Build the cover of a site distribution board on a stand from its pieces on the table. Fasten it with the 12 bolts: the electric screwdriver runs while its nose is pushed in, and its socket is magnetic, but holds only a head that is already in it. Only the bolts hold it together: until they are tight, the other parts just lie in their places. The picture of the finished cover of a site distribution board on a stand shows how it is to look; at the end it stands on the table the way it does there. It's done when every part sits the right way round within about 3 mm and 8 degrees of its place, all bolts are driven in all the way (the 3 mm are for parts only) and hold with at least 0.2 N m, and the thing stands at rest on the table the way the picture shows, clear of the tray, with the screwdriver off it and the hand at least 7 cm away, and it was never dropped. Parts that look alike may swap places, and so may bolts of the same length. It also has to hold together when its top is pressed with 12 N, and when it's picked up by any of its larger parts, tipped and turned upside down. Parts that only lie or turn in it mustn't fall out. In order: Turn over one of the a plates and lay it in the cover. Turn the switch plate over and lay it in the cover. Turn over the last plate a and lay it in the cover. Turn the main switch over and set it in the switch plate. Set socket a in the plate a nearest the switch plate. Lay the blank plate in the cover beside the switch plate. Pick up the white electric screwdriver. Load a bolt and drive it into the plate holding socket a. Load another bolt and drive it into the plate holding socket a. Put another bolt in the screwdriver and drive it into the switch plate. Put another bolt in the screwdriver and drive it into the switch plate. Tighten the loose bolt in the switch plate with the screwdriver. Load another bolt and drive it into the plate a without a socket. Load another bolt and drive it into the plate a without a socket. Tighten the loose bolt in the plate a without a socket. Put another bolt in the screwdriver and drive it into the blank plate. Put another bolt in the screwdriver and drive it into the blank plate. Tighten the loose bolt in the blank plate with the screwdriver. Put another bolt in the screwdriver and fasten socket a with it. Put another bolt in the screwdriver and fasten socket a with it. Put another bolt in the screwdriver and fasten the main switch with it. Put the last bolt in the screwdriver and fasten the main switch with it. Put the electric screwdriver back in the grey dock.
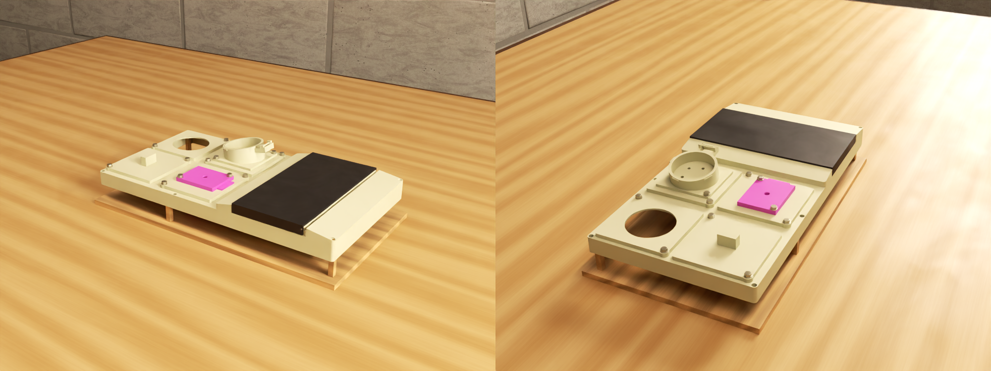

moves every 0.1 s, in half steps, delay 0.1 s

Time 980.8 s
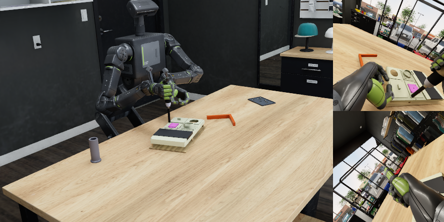C519 R508625701597492477477493403000t566595580i522535572m505530567r489529566l472541573e403663760 L506658732483552416402500520002t518465606i518440608m507456574r490460566l478461559e534643837

hold
hold
R499508503
hold
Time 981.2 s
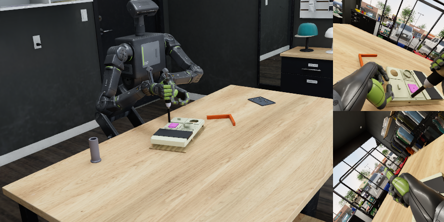C519 R508625701597493477476493403000t566595580i522535572m505530567r489529566l472541573e404663761 L506658731483552416402500520002t518465606i518440608m507456574r490460566l478461559e534643837

hold
R498508501
hold
hold
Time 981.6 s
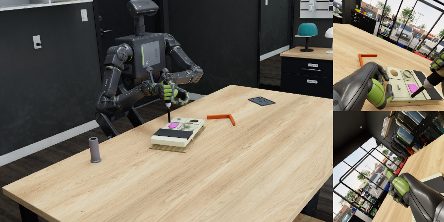C519 R508626701597493477476493403000t566595580i522535572m505530567r489529566l472541573e404663761 L506658731483552416402500520002t518465606i518440608m507456574r490460566l478461559e534643837

R501508502
R501510502
hold
R498510501
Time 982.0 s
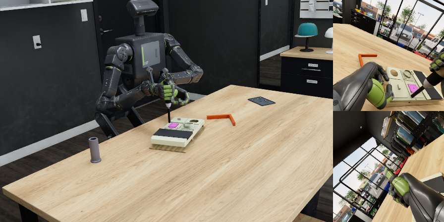C519 R508626701597493477476493403000t566595580i522535572m505530567r489529566l472541573e404663761 L506658731483552416402500520002t518465606i518440608m507456574r490460566l478461559e534643837

hold
hold
R500508500
hold
